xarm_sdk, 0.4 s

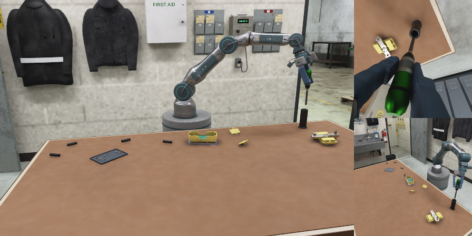R 25 756 270, 14 38 -91, -93 36 1, 29. Base. Camera 1810 648 550, -89 -35 -28, -36 93 -2
arm.set_servo_cartesian([24.8, 756.2, 270.3, 179.7, 24.0, -111.0])
arm.set_gripper_position(277)
base.move(0.0, 0.0, 0.0)

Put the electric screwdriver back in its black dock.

arm.set_servo_cartesian([21.6, 752.2, 239.6, 180.1, 24.2, -110.8])
arm.set_gripper_position(0)
